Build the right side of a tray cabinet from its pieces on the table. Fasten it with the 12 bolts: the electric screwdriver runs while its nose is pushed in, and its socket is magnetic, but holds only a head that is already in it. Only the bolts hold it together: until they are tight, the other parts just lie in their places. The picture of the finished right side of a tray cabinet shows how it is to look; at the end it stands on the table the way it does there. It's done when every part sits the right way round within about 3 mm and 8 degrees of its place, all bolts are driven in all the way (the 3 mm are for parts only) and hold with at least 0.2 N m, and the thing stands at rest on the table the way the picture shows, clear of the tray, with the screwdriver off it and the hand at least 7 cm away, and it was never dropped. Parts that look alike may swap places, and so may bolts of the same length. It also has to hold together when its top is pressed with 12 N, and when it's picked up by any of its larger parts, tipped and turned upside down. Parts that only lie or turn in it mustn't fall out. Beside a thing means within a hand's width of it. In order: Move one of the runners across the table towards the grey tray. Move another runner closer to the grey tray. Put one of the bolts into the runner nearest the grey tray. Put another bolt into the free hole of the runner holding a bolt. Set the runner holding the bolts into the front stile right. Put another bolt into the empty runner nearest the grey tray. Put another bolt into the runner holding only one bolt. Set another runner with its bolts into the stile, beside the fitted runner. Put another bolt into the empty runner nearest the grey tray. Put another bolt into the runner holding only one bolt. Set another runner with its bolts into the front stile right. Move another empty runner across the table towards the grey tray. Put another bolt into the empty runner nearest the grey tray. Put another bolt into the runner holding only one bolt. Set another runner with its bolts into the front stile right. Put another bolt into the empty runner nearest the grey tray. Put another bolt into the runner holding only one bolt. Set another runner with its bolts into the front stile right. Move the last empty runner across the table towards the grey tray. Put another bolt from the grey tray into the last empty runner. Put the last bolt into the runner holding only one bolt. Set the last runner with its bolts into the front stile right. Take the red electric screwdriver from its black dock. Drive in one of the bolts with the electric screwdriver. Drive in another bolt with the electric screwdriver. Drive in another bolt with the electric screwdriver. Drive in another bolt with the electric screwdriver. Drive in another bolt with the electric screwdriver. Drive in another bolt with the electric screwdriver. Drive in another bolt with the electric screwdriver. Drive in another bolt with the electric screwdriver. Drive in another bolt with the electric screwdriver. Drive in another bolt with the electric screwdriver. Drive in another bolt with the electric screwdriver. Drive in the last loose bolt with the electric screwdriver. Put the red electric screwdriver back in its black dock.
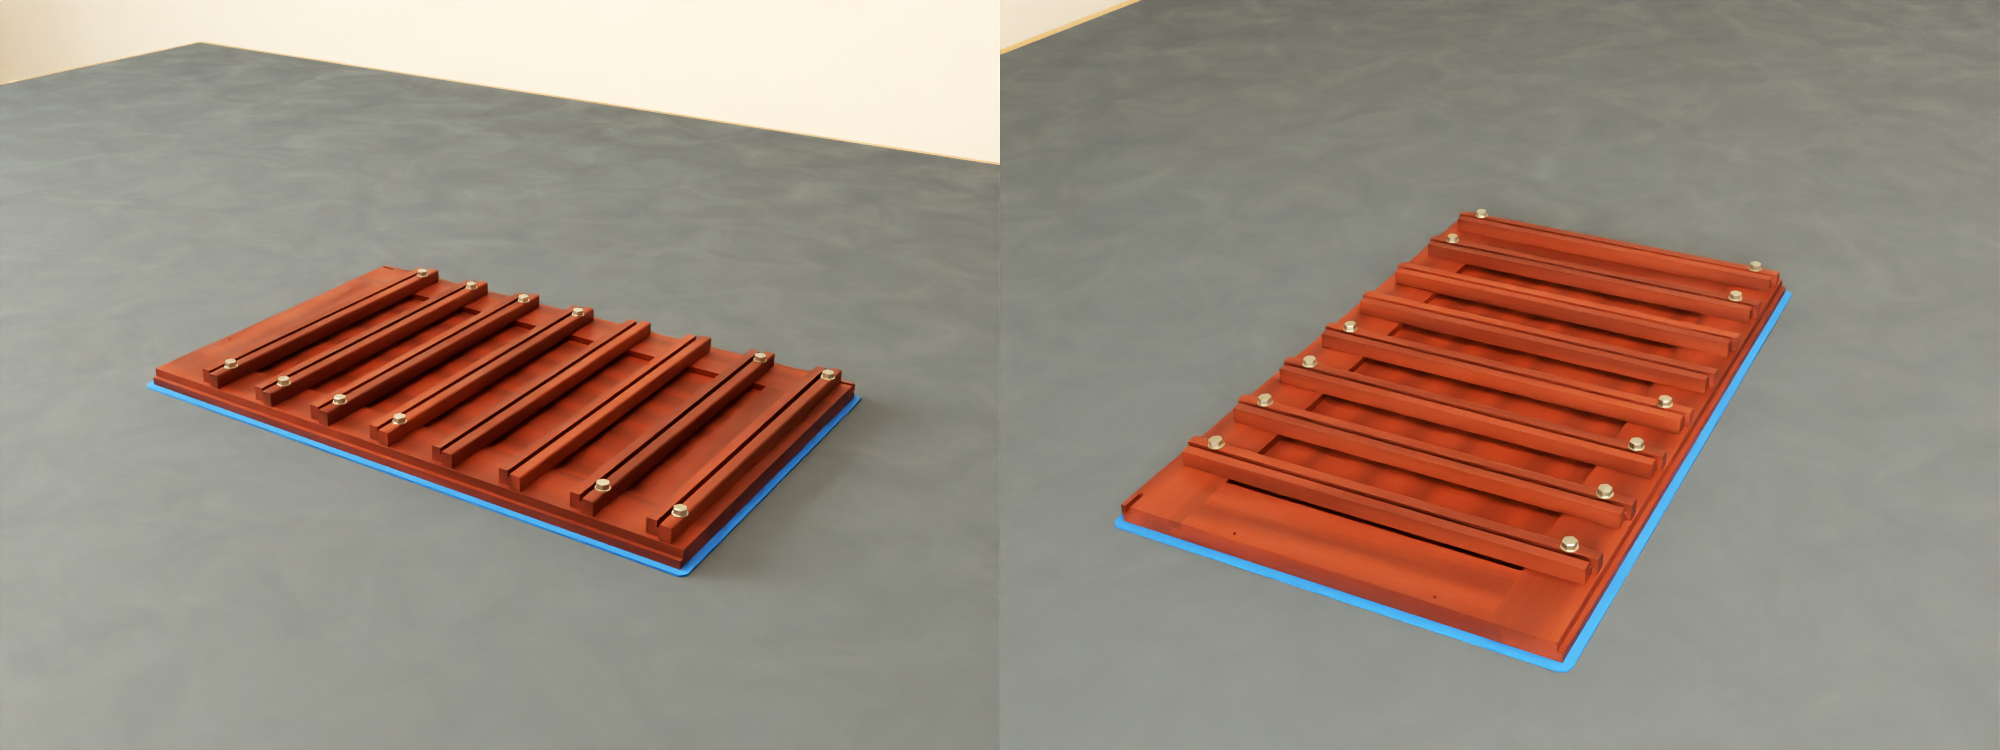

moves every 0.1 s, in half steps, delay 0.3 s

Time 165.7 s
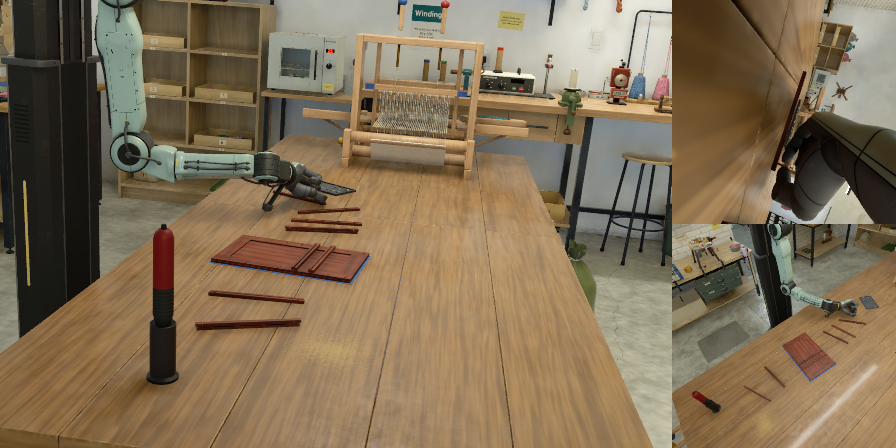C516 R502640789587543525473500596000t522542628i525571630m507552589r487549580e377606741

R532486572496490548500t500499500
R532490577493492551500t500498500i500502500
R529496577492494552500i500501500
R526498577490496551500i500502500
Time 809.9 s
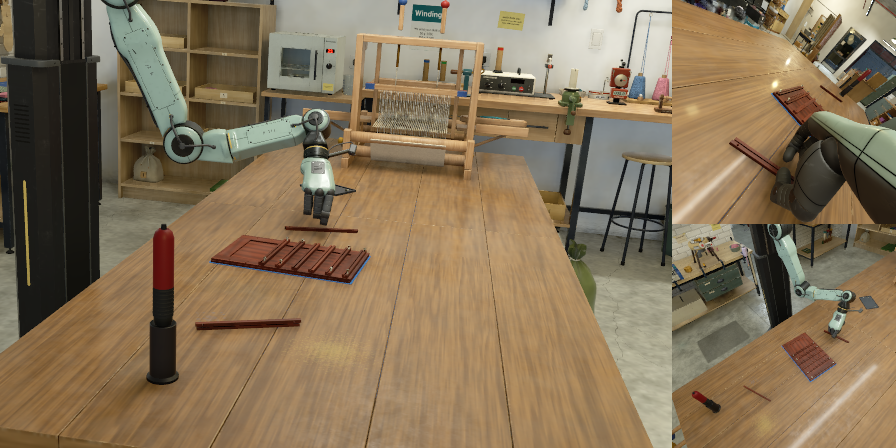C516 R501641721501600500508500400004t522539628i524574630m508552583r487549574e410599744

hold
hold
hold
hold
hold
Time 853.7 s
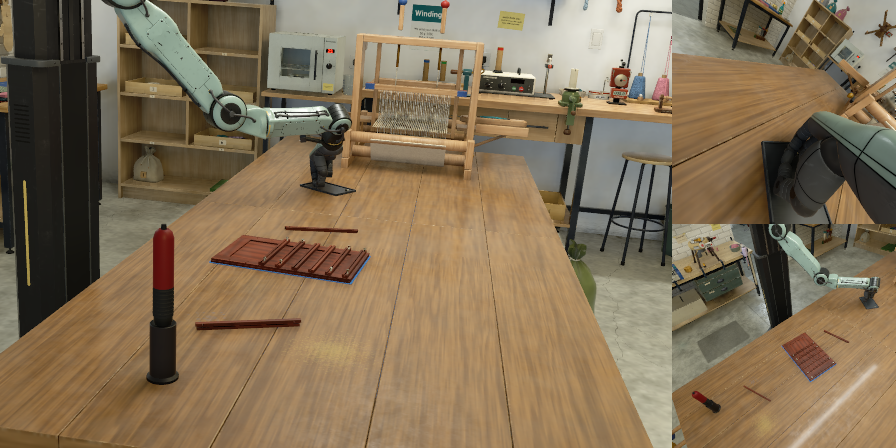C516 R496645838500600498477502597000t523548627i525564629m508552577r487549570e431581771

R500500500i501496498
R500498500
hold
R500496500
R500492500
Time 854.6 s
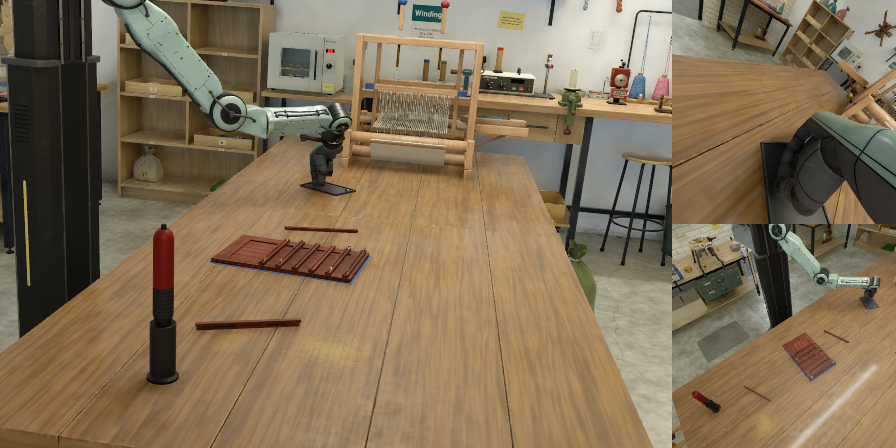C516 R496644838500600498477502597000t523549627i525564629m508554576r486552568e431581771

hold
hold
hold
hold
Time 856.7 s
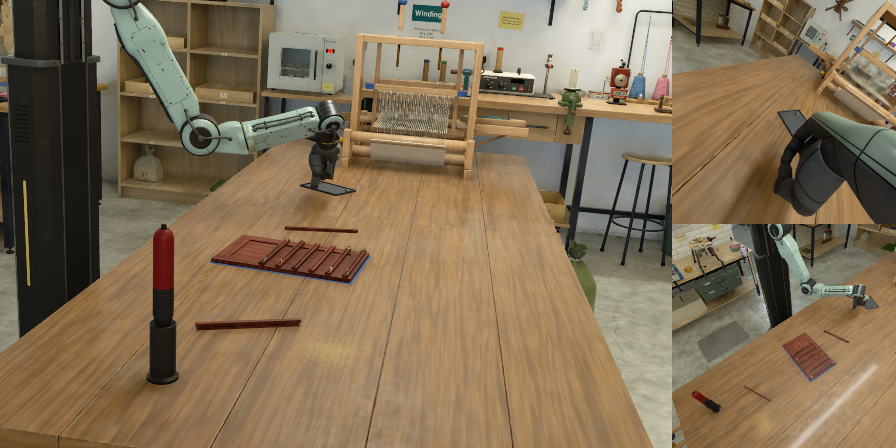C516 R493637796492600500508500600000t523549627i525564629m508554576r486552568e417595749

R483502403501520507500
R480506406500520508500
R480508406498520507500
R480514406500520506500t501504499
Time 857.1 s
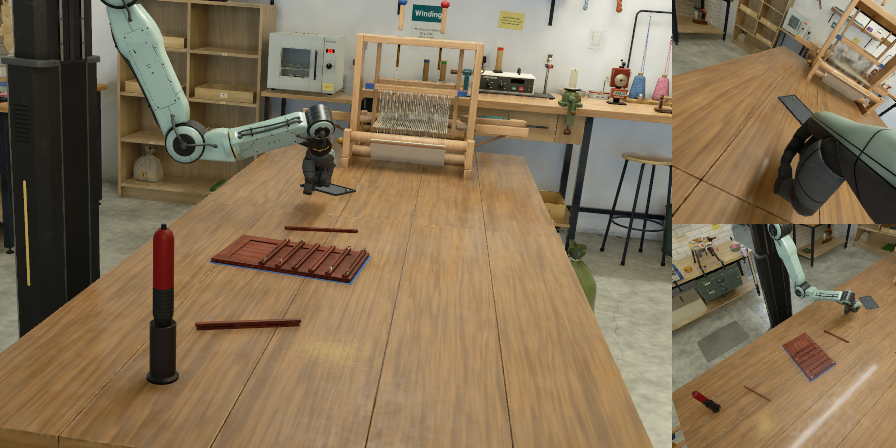C516 R490637774488599503523500597000t523549627i525564629m508554576r486552568e411598741

R478518408500520506500
R478522413500520506500
R481522425500518506500i501495497
R486524444498512504500
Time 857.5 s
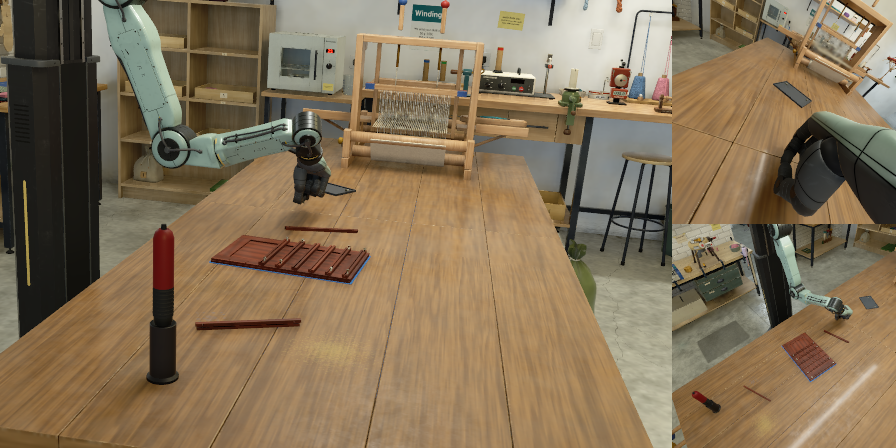C516 R486638754484599506538500592000t523549627i525564630m508554576r486552568e405600734

R492528472
R499522490t500502499i500497499
R500510497t499500500i499500500
Rt500499500i500501500
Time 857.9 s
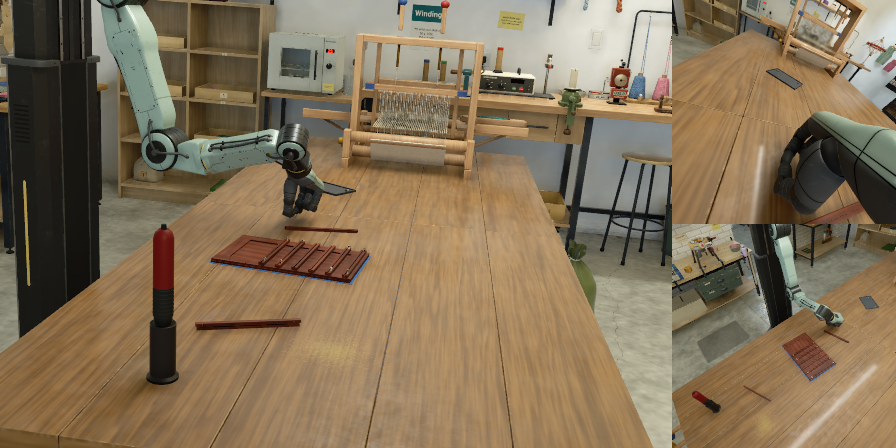C516 R482643738481598509550501587000t523549628i525565630m508554576r486552568e401602730

Rt500499500
Rt500498500i500502500
Rt500496500i499504500m500499504r500499503
Rt500495500m500498508r500499506
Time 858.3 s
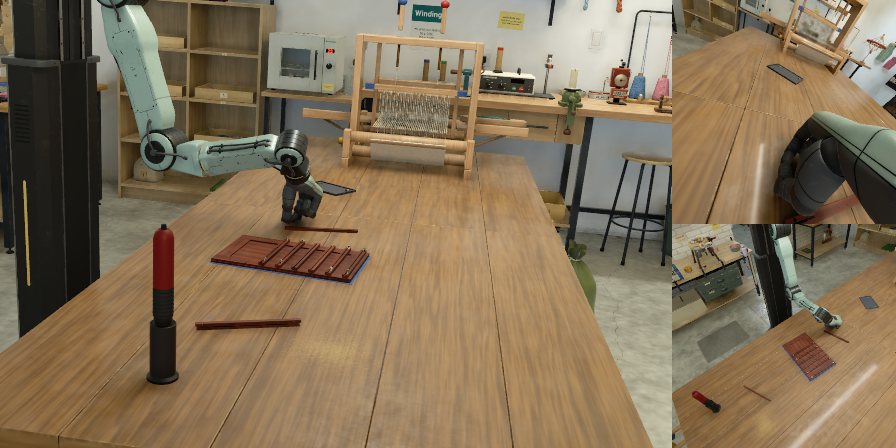C516 R481646736481598509550502587000t523549628i525565630m508554576r486552568e400602730

Ri500503501m500498509r500499506
Ri500502501m500498506r500499506
Rt500499501m500499504r501499505
Rm499501504r501498505
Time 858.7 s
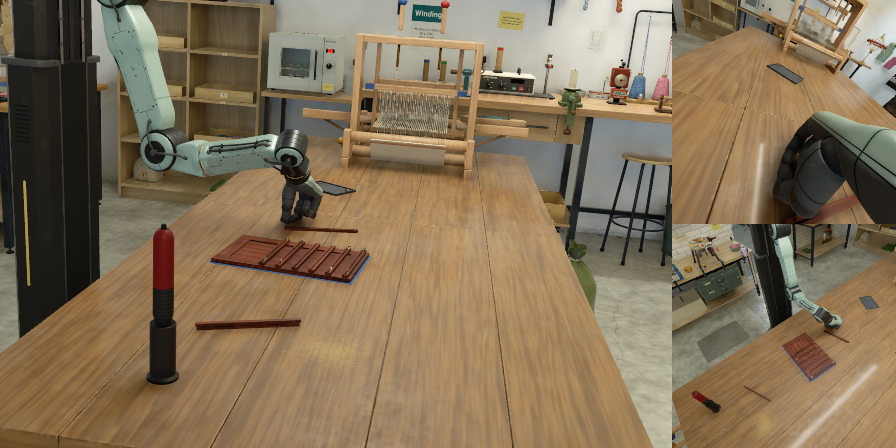C516 R481646736481598508550502587000t523545628i525568630m508553580r486551571e400602730

hold
hold
R504498499
R506496497
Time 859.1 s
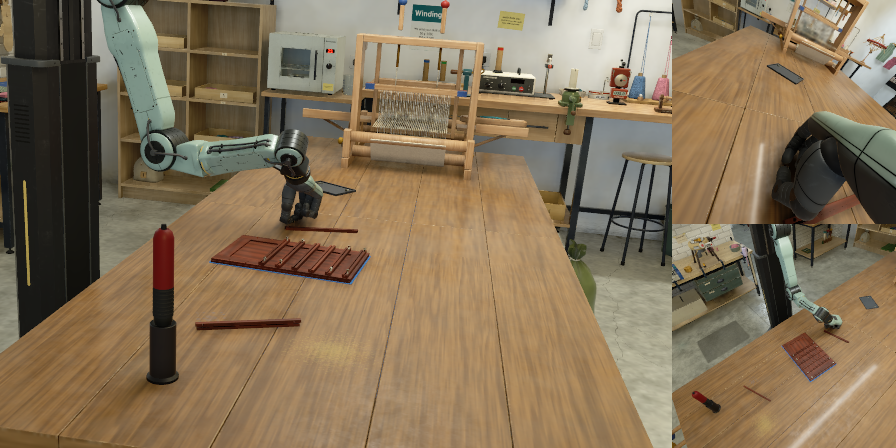C516 R481646736481598508550502587000t522543629i525570631m508551587r487549578e400602730

R506496497
R504498496
hold
Rm500500501
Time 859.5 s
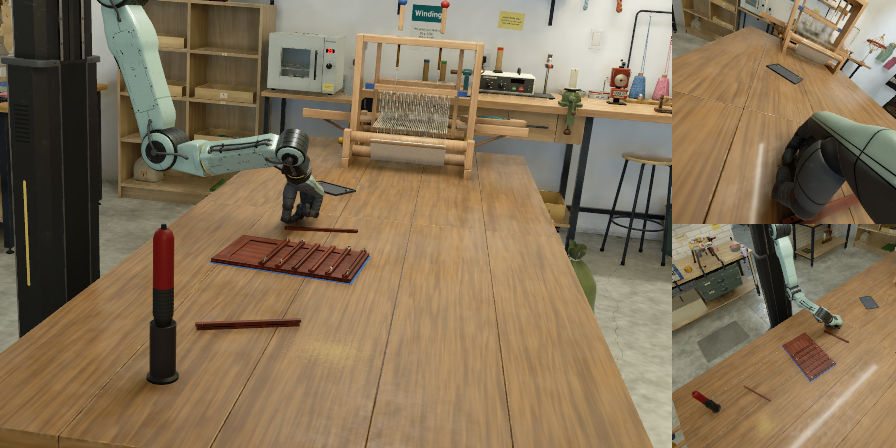C516 R482645736481598508550502587000t523543629i525570631m507553589r487548579e401601730

hold
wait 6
R500502500500498500500
R501504501500492500500
R501504501500492500500
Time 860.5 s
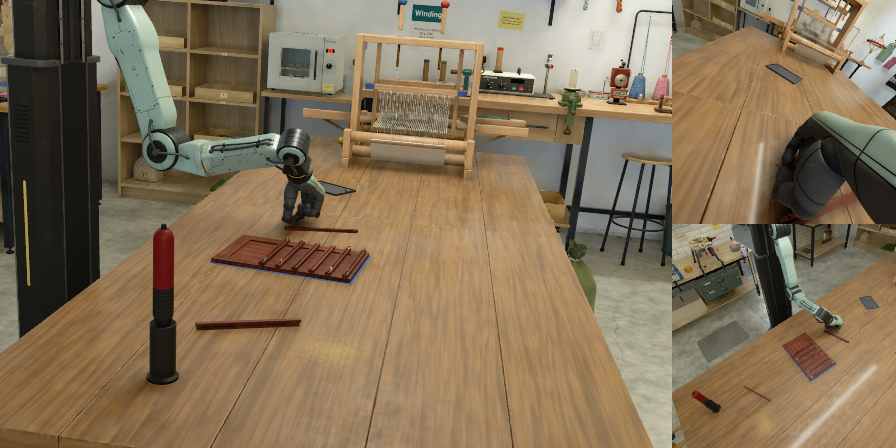C516 R483645736481598508550502587000t522543629i525571631m508553590r487548579e402601730

R501502501500496500500
R500502500
hold
Rt499500500
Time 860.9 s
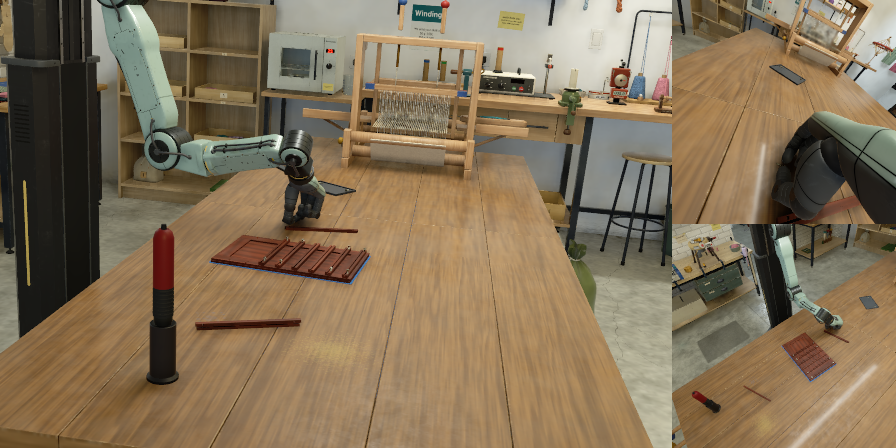C516 R483646736481598508546502589000t523543629i525570631m508553590r487548579e403601729

hold
hold
Rt499499500
Ri499499500
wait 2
Rt501502499i501498499m500500499r500500499
Rm500500496r500500497
Rr500500496
Rt500502500m500500496
Ri500499500m500500496r500501497
Rt500501500
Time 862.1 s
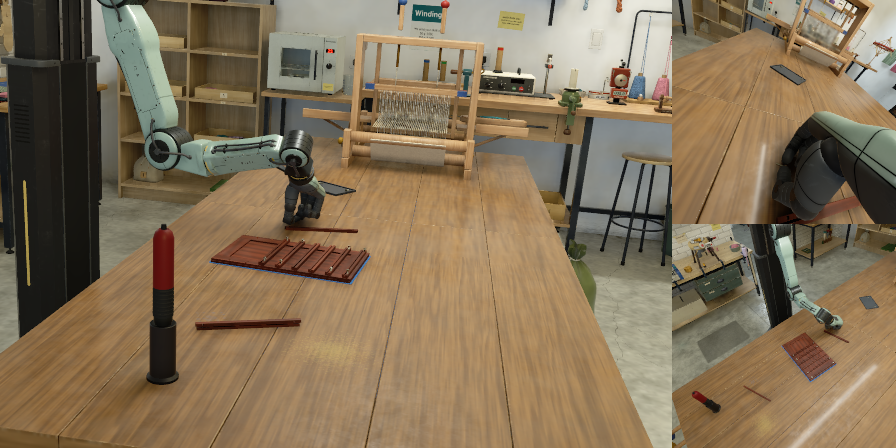C516 R483646736481598508546502589000t522544628i525569630m508553588r487548578e403601729

Rt500501500i500499500r500501498
Ri500499500m500500499
hold
Rt500501500i500499500
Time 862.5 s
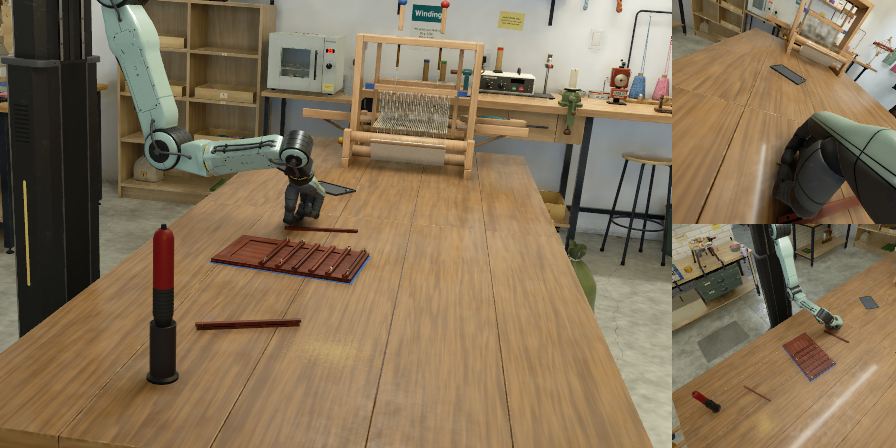C516 R483646736481598508546502589000t522545628i525568630m508553583r487549574e403601729

hold
Ri500499500
Rt500501500
hold
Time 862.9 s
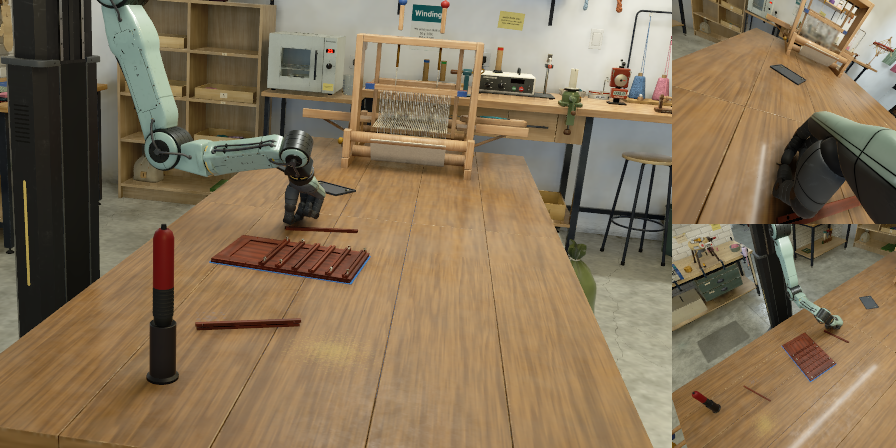C516 R483646736481598508546502589000t522546628i525567630m508553582r487550573e403601729

Ri500499499
Rt500502499i500498499
hold
R500498500
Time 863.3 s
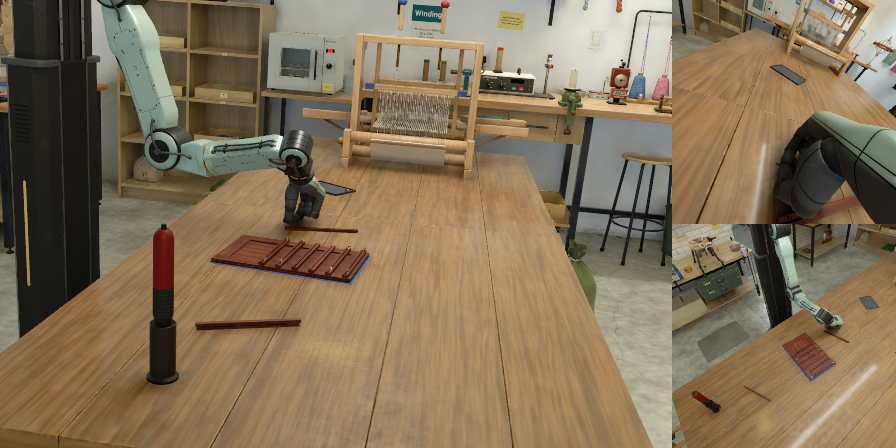C516 R483646736481598508546502589000t522546628i525567630m508553582r487550573e403601729

R500486500t500501500
R500474497500498497500
R500470492500492486500
R498470486499484476500
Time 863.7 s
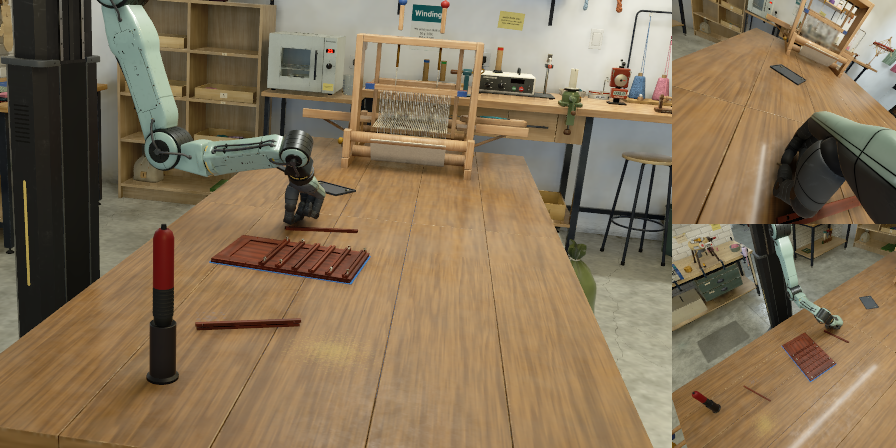C516 R483646736481598508546502589000t522546628i525567630m508553582r487550573e403601729

R495470477497478465500
R495474472497474456500
R494486470494474453500
R495496472490474452500
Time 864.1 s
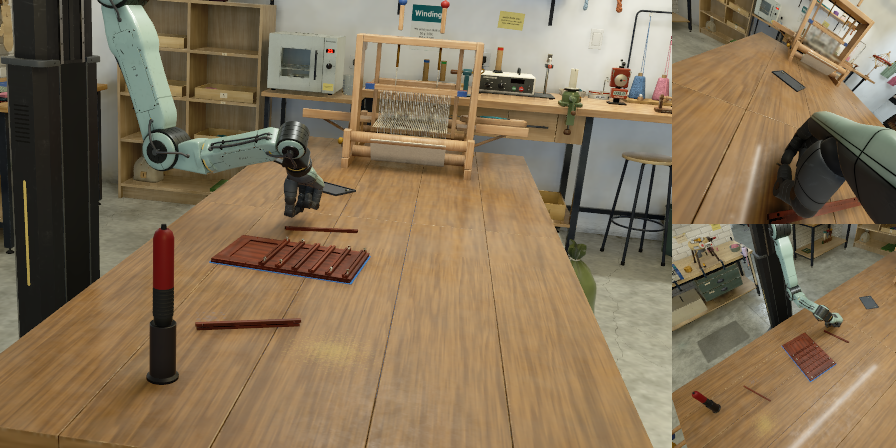C516 R483640734491599507540498592000t522546628i525567630m508553582r487550573e401601729

R496504473487474452500
R496508473487476454500
R495510474485480459500
R495512480485484464500
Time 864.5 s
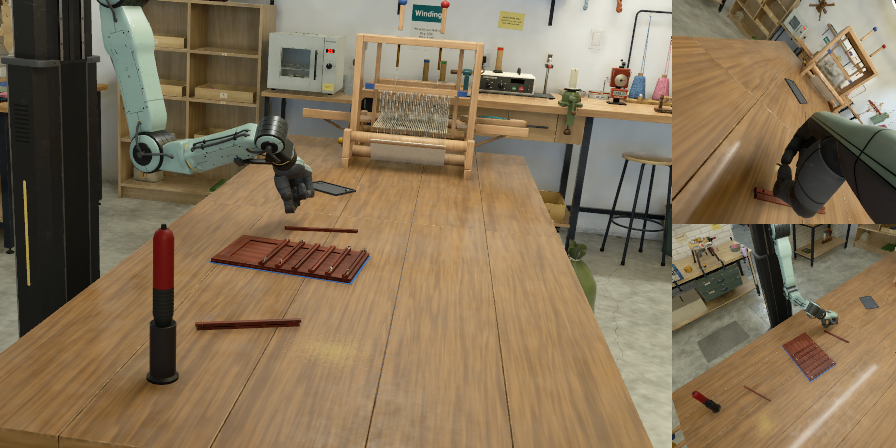C516 R483636727529596503516492598000t522546628i525567630m508553582r487550573e390604731

R499518487491490479500
R500522494497496491500
R500514497
hold
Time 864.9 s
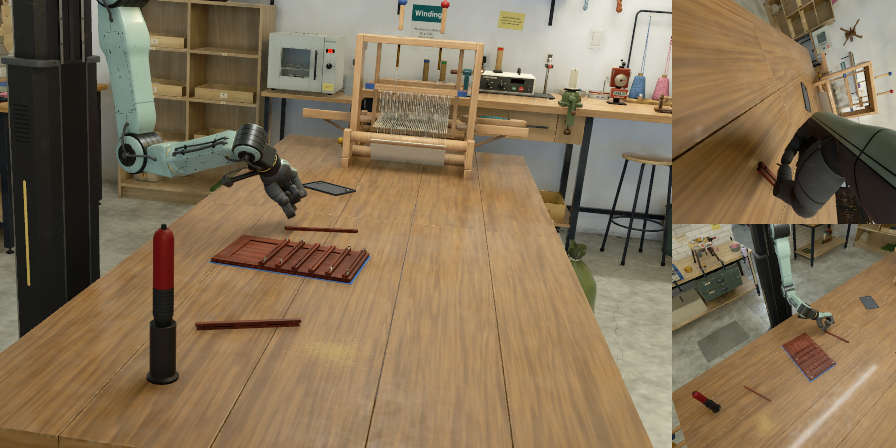C516 R484637722554584500502498600000t522546628i525567630m508553582r487550573e384605733

hold
hold
hold
hold
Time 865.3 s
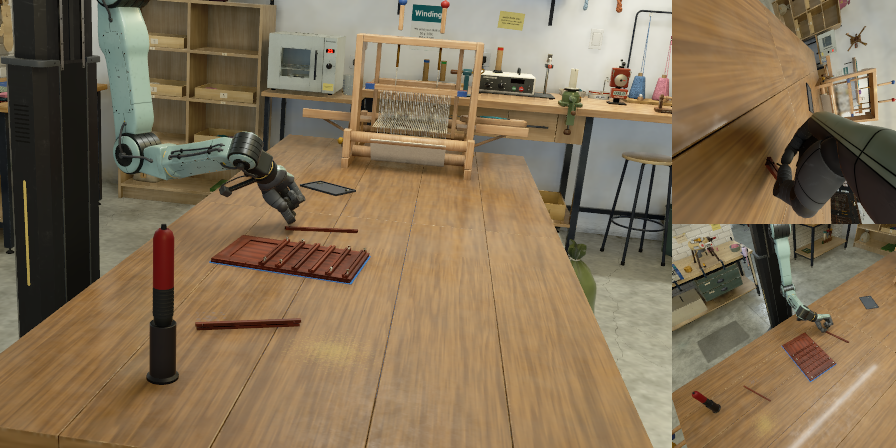C516 R484640721557582501500499600000t522546628i525567630m508553582r487550573e383605733

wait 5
R500502500
R500504500
R500506500
R500506500
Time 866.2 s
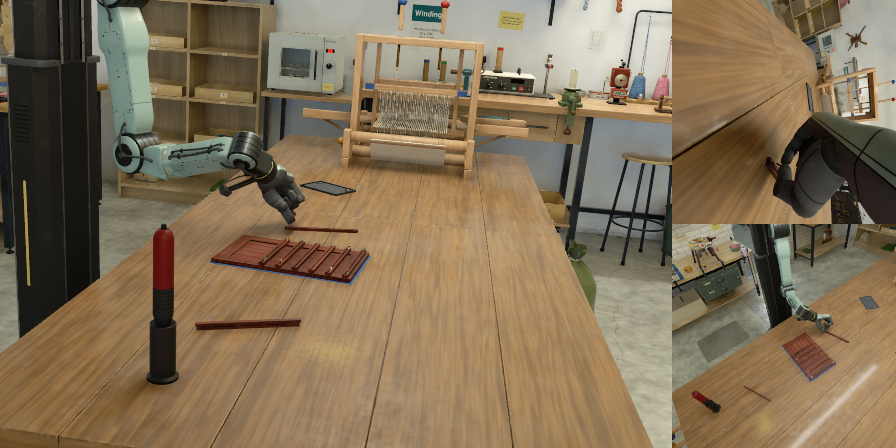C516 R484640721557582501500499600000t522546628i525567630m508553582r487550573e383605733

hold
R500500500
hold
hold
